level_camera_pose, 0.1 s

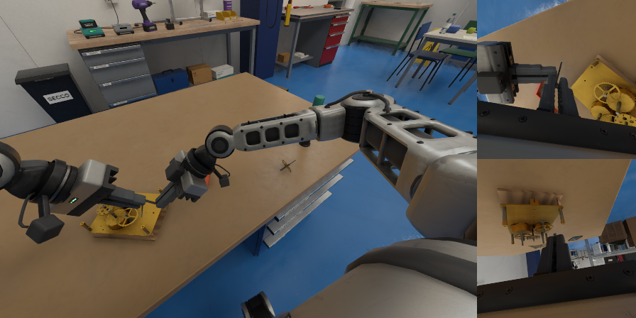R -184 376 232, -70 64 -31, 41 0 -91, 3. L -220 338 208, 52 82 25, -81 57 -15, 7. Base. Head -25 45. Camera 498, 0 71 71, 100 0 0
R454594308430564469541500409003 L445584302552582525419557485007 B500500500 E500500

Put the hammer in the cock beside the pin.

R454594308430564469541500409000 L445585302552582525419557485009 E501500
